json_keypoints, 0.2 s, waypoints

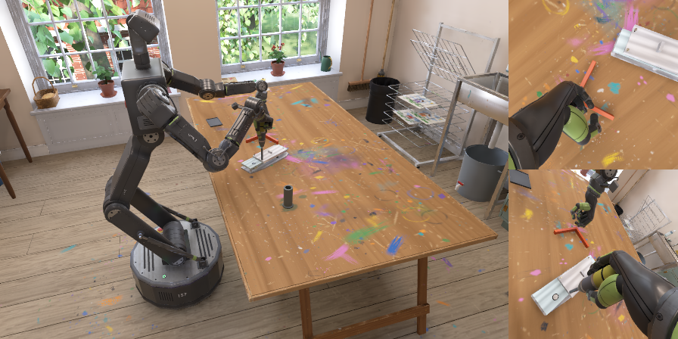R 497 -84 181, -1 1 -100, 64 77 0, 25, tips 10 28 123, 24 66 124, 7 70 125, -10 44 56, -22 42 51. L 547 198 83, -67 -14 -73, -74 23 63, 3, tips 18 -34 106, 18 -60 108, 7 -44 74, -10 -40 66, -21 -39 60. Base. Camera 92 -1551 980, 20 81 -55, 96 -26 -3
{"right": {"points": [498.1, -84.7, 300.8, 482.6, -101.4, 180.8, 511.5, -66.3, 180.8], "thumb": [9.7, 27.7, 122.8], "index": [24.5, 66.2, 124.4], "middle": [6.9, 70.2, 125.0], "ring": [-10.1, 43.6, 56.2], "little": [-21.6, 41.6, 51.1]}, "left": {"points": [627.6, 214.8, 170.7, 538.4, 200.4, 90.8, 555.7, 194.9, 75.9], "thumb": [17.6, -33.6, 106.0], "index": [18.0, -60.3, 107.9], "middle": [6.5, -43.7, 74.0], "ring": [-9.6, -40.1, 66.3], "little": [-21.2, -39.0, 59.5]}, "base": [0.0, 0.0, 0.000]}

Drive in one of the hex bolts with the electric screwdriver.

{"right": {"points": [497.9, -85.2, 294.6, 486.5, -96.9, 174.7, 506.4, -73.1, 174.5], "thumb": [20.8, 53.6, 114.3], "index": [22.5, 55.7, 120.9], "middle": [5.6, 55.0, 119.2], "ring": [-10.2, 42.8, 55.5], "little": [-21.2, 41.5, 51.1]}, "left": {"points": [628.6, 214.6, 170.2, 539.6, 200.2, 90.2, 556.6, 194.8, 75.5], "index": [17.9, -60.4, 107.8], "middle": [6.5, -43.8, 73.5], "ring": [-9.6, -40.2, 65.0], "little": [-21.1, -38.9, 59.5]}, "base": [0.4, 0.1, 0.000]}
